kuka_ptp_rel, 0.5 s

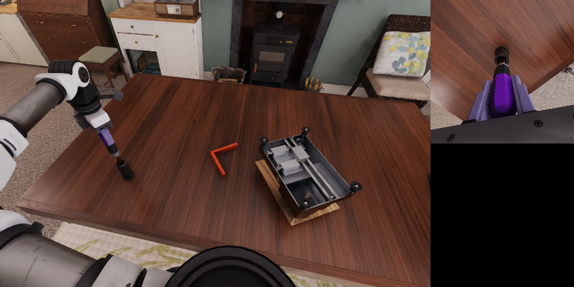R joints -90 101 94 82 78 88 41, 621 446 222, 0 0 -100, -52 -85 0, 29. Torso joints 665. Base. Head 11 48. Camera 248 15 695, 66 13 -74, 19 -98 0

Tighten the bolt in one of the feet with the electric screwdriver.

PTP_REL {A1 0.16, A2 4.08, A3 -4.21, A4 7.56, A5 -4.06, A6 1.64, A7 -8.56}
GRIP(17.0)
